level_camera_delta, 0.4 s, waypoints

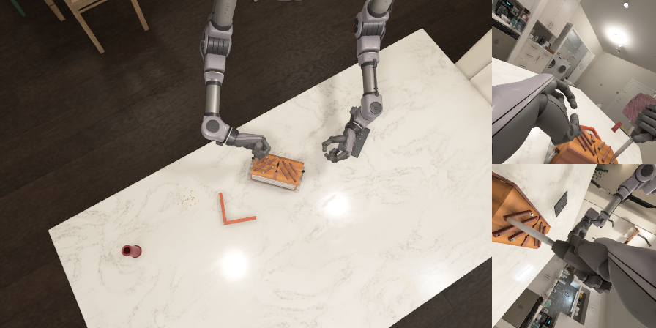R 64 1106 333, 49 25 -84, 85 7 52, 0, tips 63 97 78, 20 33 77, 5 29 63, -10 28 60, -27 40 71. L 278 1160 389, -94 22 -27, -23 17 96, 1, tips 15 -35 108, 22 -58 110, 5 -44 74, -11 -40 66, -27 -37 59. Base. Camera 1358, 0 96 29, 100 0 0

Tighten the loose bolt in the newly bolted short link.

R500503502499497500500t502498502i500500495m500502496r500502497l500500499 L500500500500500500501t500501500i500500500m500500500r500500500l500500500
